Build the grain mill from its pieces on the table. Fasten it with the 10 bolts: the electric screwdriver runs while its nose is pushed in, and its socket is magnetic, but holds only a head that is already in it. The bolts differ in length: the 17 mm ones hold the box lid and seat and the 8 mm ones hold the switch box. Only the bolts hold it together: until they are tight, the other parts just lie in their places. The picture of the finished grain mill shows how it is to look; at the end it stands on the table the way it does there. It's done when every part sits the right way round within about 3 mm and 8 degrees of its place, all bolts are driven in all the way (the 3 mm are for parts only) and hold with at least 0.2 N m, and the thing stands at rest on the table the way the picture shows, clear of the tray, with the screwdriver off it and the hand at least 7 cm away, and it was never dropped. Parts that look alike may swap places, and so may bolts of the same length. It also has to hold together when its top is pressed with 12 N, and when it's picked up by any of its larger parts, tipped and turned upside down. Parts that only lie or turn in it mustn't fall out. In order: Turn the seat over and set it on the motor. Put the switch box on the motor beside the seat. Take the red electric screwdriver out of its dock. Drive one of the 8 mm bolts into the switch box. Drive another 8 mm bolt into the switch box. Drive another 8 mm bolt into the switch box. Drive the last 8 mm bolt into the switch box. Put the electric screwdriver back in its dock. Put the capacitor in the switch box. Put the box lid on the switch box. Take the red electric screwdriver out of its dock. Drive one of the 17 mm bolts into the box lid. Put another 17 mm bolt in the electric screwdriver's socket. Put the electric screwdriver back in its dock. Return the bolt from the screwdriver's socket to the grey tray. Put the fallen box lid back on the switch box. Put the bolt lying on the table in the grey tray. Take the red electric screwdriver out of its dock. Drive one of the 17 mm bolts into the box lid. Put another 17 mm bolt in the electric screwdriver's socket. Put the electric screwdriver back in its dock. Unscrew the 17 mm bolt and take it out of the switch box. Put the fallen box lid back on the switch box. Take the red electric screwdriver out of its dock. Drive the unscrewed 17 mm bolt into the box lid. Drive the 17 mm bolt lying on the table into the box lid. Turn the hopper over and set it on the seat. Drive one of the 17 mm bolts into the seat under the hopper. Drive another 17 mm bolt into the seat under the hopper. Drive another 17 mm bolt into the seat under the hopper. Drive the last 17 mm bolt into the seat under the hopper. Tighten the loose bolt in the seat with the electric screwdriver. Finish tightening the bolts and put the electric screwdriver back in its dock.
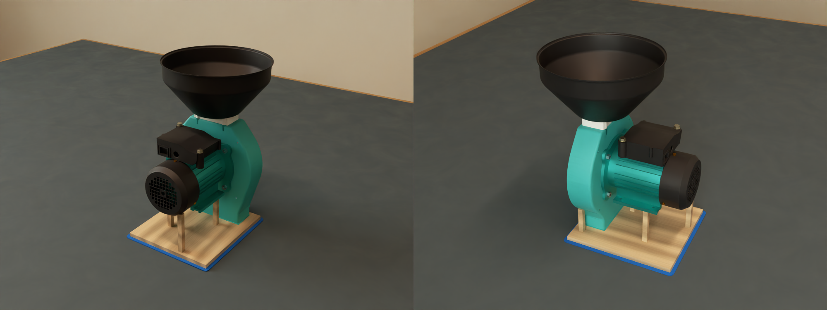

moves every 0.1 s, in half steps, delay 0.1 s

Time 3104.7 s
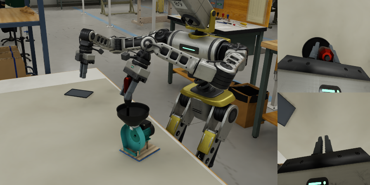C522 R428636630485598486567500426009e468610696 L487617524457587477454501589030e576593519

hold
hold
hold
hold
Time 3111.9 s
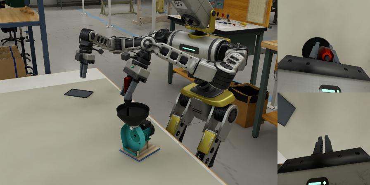C522 R428636630485598486567500426009e468610696 L487617524457587477454501589030e576593519

L500498498
L502490498
L505484493
L513474488
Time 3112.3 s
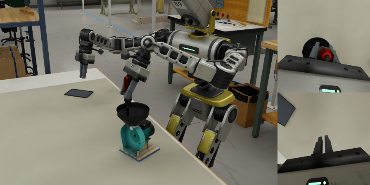C522 R428636630485598486567500426009e468610696 L487616524457588478454500589029e577593519

L520474482
L521486477
L521496477
L518502484
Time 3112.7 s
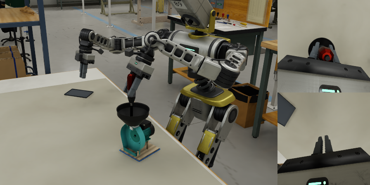C522 R428636630485598486567500426009e468610696 L492612519457588477454500589030e581592517

L511504491
L505504495
hold
hold
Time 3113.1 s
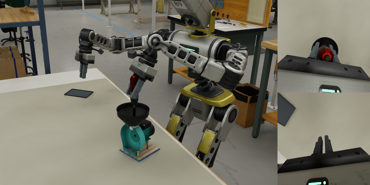C522 R428636630485598486567500426009e468610696 L493613517457588477454500589030e582592516

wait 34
L500500500
L500504500
L502506500
L502506500
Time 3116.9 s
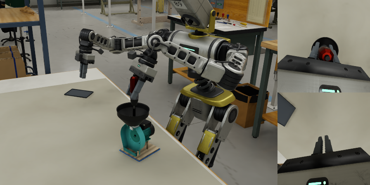C522 R428636630485598486567500426009e468610696 L494615517457588477454501589030e583593516

L502508500
L500506500
L500502500
L500500500
